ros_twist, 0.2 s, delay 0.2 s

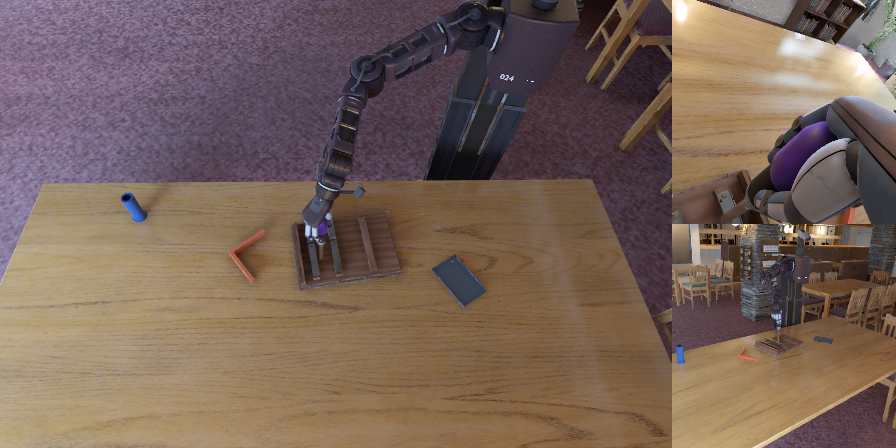R 611 -452 211, 10 13 -99, 86 -52 2, 22, tips 14 21 104, 20 54 104, 5 57 105, -8 36 47, -18 35 43. Base. Camera 1162 -314 1180, -52 -9 -85, -21 98 2

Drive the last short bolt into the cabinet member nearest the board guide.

twist: {linear: {x: -0.032, y: 0.122, z: 0.005}, angular: {x: -0.01, y: 0.00, z: 0.72}}
gripper: {position: 0.007}
thumb: {thumb_x: 0.000, thumb_y: 0.000, thumb_z: 0.000}
index: {index_x: 0.000, index_y: 0.000, index_z: 0.000}
middle: {middle_x: 0.000, middle_y: 0.000, middle_z: 0.000}
ring: {ring_x: 0.000, ring_y: 0.000, ring_z: 0.000}
little: {little_x: 0.000, little_y: 0.000, little_z: 0.000}
cmd_vel: {linear: {x: 0.000, y: 0.000}, angular: {z: 0.00}}
